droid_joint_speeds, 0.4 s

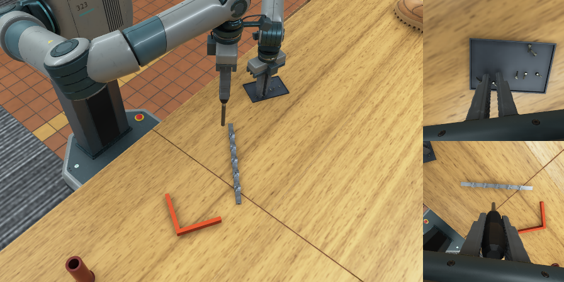R joints 108 12 -86 80 -74 101 31, 623 0 312, 0 -1 -100, 62 -78 0, 28. L joints 83 55 -95 110 -97 82 -142, 554 314 16, -1 0 -100, 31 95 0, 12. Torso joints 614. Base. Camera 1058 -569 1020, -39 47 -79, 76 65 0

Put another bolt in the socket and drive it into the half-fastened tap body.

[0.00, 0.00, 0.00, 0.00, 0.00, 0.00, 0.00, 0.85, 0.00, 0.02, 0.00, 0.02, 0.00, 0.00, 0.01, 0.94, 0.000, 0.000, 0.000, 0.000]
